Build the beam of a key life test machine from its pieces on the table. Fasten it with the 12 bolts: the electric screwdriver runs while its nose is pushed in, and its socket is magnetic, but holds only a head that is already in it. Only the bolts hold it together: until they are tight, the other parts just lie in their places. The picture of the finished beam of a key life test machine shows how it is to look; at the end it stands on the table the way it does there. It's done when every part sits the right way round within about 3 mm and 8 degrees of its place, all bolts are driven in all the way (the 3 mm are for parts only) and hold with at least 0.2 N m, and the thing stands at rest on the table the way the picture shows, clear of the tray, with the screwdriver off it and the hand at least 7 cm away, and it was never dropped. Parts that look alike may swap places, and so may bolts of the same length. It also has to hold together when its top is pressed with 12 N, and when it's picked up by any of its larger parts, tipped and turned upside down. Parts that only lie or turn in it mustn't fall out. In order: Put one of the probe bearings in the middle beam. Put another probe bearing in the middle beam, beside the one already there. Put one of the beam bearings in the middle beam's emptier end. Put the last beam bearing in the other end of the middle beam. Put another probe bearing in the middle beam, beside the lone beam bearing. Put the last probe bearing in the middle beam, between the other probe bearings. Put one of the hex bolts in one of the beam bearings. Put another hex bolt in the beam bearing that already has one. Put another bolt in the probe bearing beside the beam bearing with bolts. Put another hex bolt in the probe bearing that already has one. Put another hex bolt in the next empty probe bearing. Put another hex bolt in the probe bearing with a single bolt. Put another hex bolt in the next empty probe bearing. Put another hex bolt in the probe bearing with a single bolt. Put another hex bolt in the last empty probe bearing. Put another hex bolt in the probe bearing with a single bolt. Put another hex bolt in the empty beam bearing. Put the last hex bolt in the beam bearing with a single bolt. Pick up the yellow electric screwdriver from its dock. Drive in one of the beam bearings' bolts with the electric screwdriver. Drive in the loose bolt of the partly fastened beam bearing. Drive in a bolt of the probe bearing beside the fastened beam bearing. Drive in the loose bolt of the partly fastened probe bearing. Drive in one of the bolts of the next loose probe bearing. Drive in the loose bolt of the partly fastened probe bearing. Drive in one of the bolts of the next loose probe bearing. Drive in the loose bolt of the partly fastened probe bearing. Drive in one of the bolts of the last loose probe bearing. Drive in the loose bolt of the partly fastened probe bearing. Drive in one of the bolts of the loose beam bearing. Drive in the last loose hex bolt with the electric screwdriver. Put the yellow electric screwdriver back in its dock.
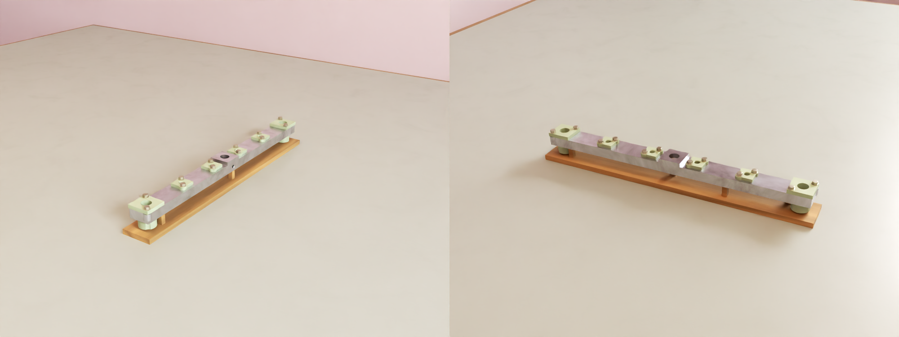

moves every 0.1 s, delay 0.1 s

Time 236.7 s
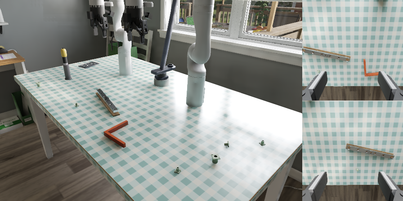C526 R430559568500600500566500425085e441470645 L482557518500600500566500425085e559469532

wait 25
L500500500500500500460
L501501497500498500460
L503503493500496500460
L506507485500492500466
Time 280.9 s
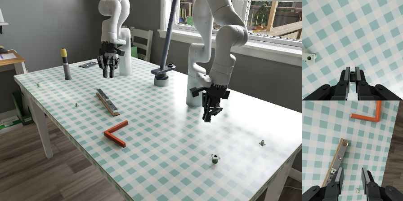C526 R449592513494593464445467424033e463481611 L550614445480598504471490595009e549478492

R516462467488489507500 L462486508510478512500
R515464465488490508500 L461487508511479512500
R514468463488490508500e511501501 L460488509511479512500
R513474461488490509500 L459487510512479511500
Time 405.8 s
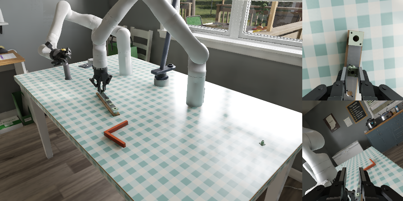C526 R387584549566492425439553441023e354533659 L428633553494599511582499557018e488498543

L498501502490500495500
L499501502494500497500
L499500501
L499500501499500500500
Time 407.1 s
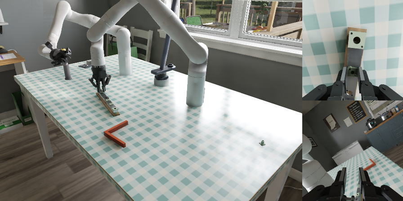C526 R387584549566492425439553441023e354533659 L428634554500600498582501557018e485501552

L500502501
L500503501
hold
hold
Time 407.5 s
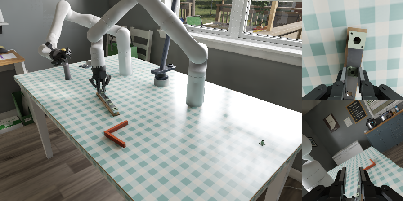C526 R387584549566492425439553441023e354533659 L427635554500600498582501557018e485502552

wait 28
L500501500500500500514
hold
hold
hold
hold
hold
hold
hold
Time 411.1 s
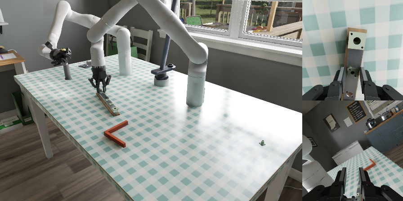C526 R387584549566492425439553441023e354533659 L427635554500600498582501557032e485502552

hold
L500498500
L500494499
L502488496500499500500
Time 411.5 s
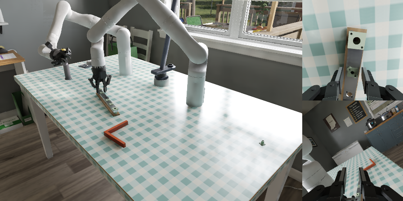C526 R387584549566492425439553441023e354533659 L428634554500600498582501557033e485501552

L504482491500497500505
L507476483500494500500
L509472477500491500500
L515472471500489500497
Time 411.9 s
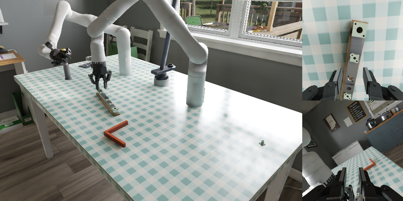C526 R387584549566492425439553441023e354533659 L430625548500600498577501564037e491495548

L521475467500488500500
L529479465500487500500e526479487
L534483467501487500500
L538486469500487500500
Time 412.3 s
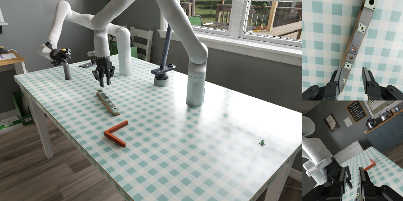C526 R387584549566492425439553441023e354533659 L442616534500600499564501577034e502486542

L540487469500487499500
L541489470500487499500
L541489469500487500500
L541491471500487500500e530486494
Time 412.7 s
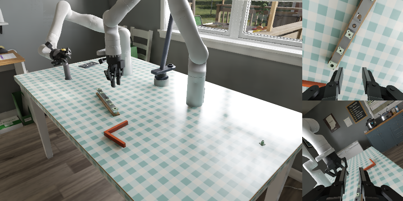C526 R387584549566492425439553441023e354533659 L459611521500600499548501588034e516478537

L542492472500487499500
L543495472500487499500
L543496469499487500500
L544496470499487500500
